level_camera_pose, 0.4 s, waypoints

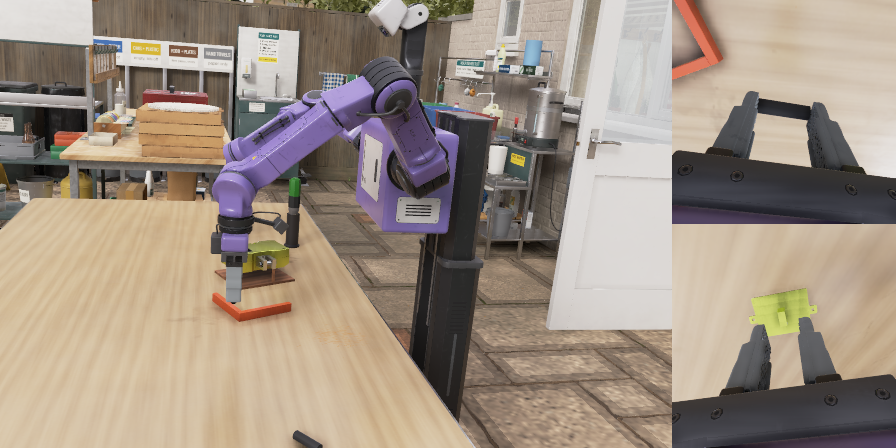R -270 502 1877, 0 100 0, 66 0 75, 30. L -168 455 1166, 1 100 0, 12 -1 -99, 49. Base. Camera 1320, 2 25 97, 100 -7 0
R432625719500600500566500575030 L458614541501600500512499401049 B500500500

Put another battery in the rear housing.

L451612558500600499455499411044 B500500499
